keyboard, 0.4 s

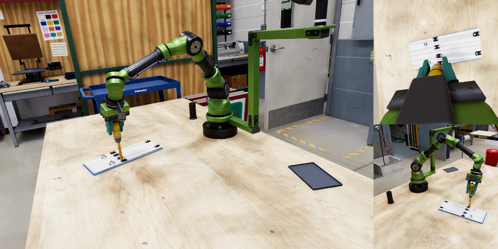R -310 328 939, -26 90 35, 78 -1 62, 34. Camera 473, -3 33 94, 100 8 0

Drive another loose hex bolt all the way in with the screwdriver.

> r4 x34
